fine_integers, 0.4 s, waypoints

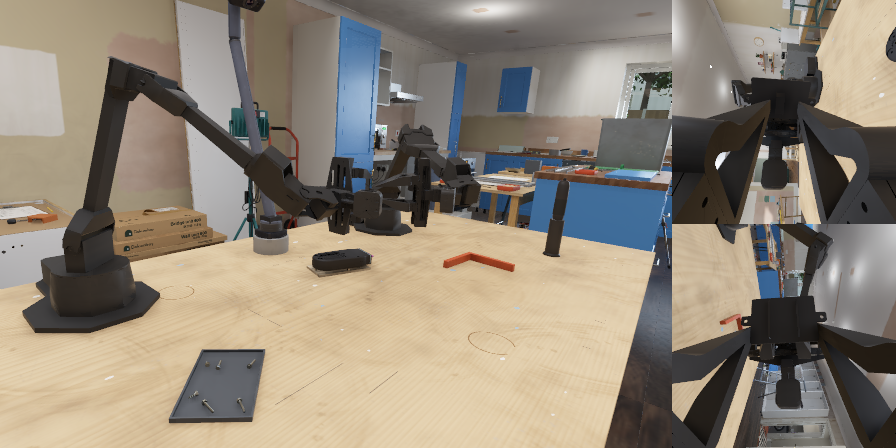R 346 -19 216, 0 100 -1, 0 1 100, 56. L 354 15 212, -69 -72 -3, 1 4 -100, 25. Camera 836 -689 337, -64 74 -23, 75 66 4
34550,-1865,21554,2,-22243,-22127,5647,35352,1475,21250,-7024,-18073,17341,2500

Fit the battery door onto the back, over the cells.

34550,-1866,21548,0,-22245,-22115,5291,34647,945,20915,-6947,-18041,17368,2500
